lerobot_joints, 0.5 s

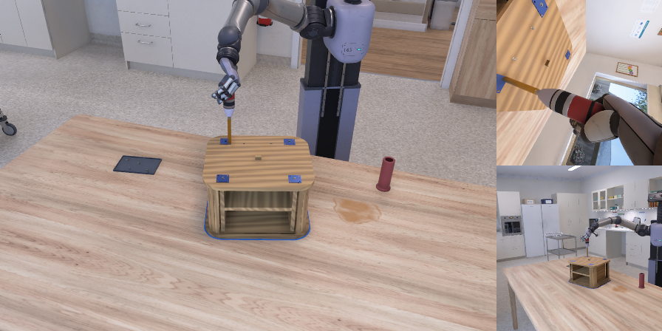R joints 146 58 11 63 -37 -22 -82, 601 -551 348, 44 -62 -65, 82 58 0, 0, tips 15 43 100, 17 47 106, 4 36 100, -11 40 102. Torso joints 782. Base. Camera 1776 -608 912, -82 10 -56, 12 99 1
{"j1.pos": 145.8, "j2.pos": 57.9, "j3.pos": 10.6, "j4.pos": 62.9, "j5.pos": -36.8, "j6.pos": -22.2, "j7.pos": -82.4, "grip.pos": 0, "thumb_x.pos": 15.2, "thumb_y.pos": 43.5, "thumb_z.pos": 99.5, "index_x.pos": 17.3, "index_y.pos": 46.6, "index_z.pos": 105.6, "middle_x.pos": 4.4, "middle_y.pos": 35.8, "middle_z.pos": 99.5, "ring_x.pos": -10.6, "ring_y.pos": 40.2, "ring_z.pos": 102.4, "t1.pos": 782.3, "forward.pos": 0.0, "left.pos": 0.0, "turn_left.pos": 0.0}

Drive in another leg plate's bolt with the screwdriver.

{"j1.pos": 149.0, "j2.pos": 55.1, "j3.pos": 7.9, "j4.pos": 61.8, "j5.pos": -33.8, "j6.pos": -24.9, "j7.pos": -83.3, "grip.pos": 0, "thumb_x.pos": 23.0, "thumb_y.pos": 66.8, "thumb_z.pos": 84.2, "index_x.pos": 16.3, "index_y.pos": 16.8, "index_z.pos": 88.5, "middle_x.pos": 4.4, "middle_y.pos": 35.6, "middle_z.pos": 99.4, "ring_x.pos": -10.6, "ring_y.pos": 40.1, "ring_z.pos": 102.4, "t1.pos": 782.4, "forward.pos": -0.1, "left.pos": 0.2, "turn_left.pos": 0.0}
